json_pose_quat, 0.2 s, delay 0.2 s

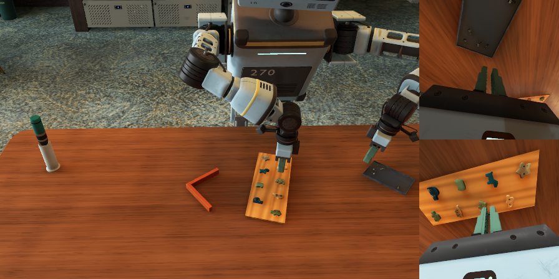R 470 -22 58, 0 0 -100, -97 26 0, 6. L 441 281 69, 1 -22 -98, 84 -53 13, 11. Base. Camera 1353 -278 893, -78 1 -63, 2 100 0
{"right": {"position": [0.470, -0.022, 0.058], "rotation": [0.002, -0.609, 0.793, 0.001], "gripper": 0.006}, "left": {"position": [0.441, 0.281, 0.069], "rotation": [0.100, 0.874, 0.473, -0.047], "gripper": 0.011}, "base": [0.000, 0.000, 0.000]}

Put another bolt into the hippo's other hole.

{"right": {"gripper": 0.000}, "left": {"position": [0.435, 0.321, 0.066], "rotation": [0.054, 0.752, 0.656, -0.039]}}
